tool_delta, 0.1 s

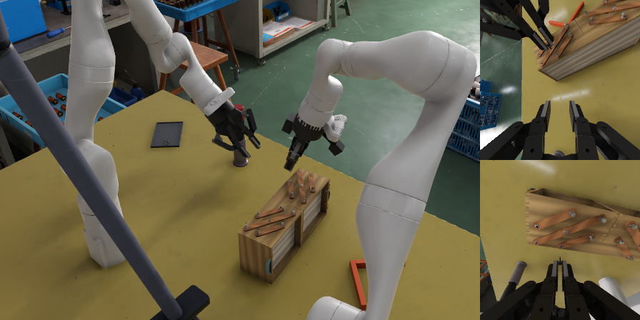R 98 753 1004, -31 94 12, -39 -1 -92, 6. L -9 763 1091, 59 77 -24, -73 39 -56, 30. Camera 945, -2 60 80, 100 4 0

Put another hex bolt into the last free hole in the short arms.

R500500500500500500498 L490502493493491516500
